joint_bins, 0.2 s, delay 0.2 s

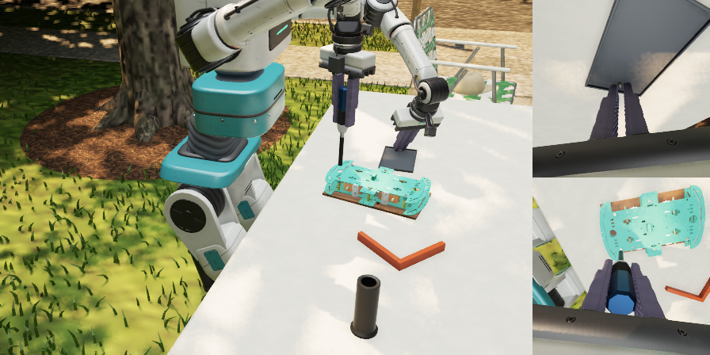R joints 120 20 -108 122 -70 69 38, 311 -40 208, 1 1 -100, 84 -55 0, 28. L joints 89 19 -126 75 -85 88 -8, 447 262 20, -26 48 -84, -88 -47 0, 9. Torso joints 355. Base. Camera 451 -1186 658, -25 85 -47, 96 27 -1

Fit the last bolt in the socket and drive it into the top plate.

128 128 128 128 128 128 128 35 128 128 128 128 128 128 128 4 128 128 128 128
